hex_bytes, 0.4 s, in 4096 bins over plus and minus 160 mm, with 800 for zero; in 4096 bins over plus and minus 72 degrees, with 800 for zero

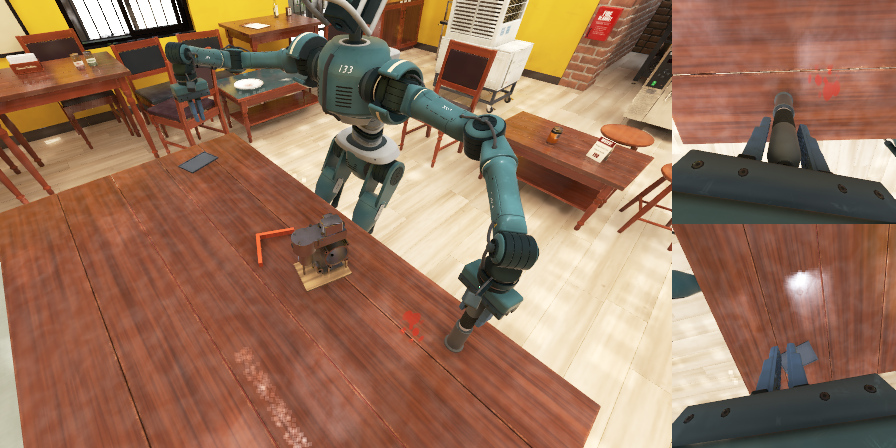R -495 489 1057, 1 100 -1, -75 0 -66, 10. L 309 610 343, -2 100 -2, -45 0 89, 37. Base. Camera 766, 0 70 72, 100 -1 0

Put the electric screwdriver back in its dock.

800800800800800800E8B8017FF80B800800800866800800800
